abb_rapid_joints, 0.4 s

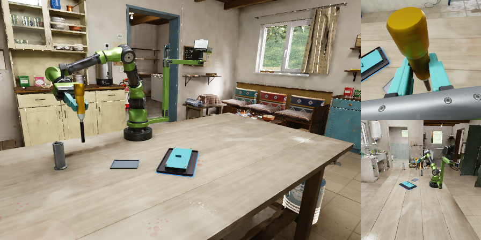R joints 37 31 -55 95 44 118 20, 284 -378 274, 86 19 -47, 21 -98 1, 29. Camera 1120 -569 438, -76 60 -25, 61 79 3
MoveAbsJ [36.9,31.4,-54.6,95.3,43.6,118.4,20.4], vmax, fine, tool0;
g_MoveTo 29.3;

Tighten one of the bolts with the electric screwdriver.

MoveAbsJ [36.6,34.2,-40.6,87.0,31.2,127.0,11.4], vmax, fine, tool0;
g_MoveTo 0.4;
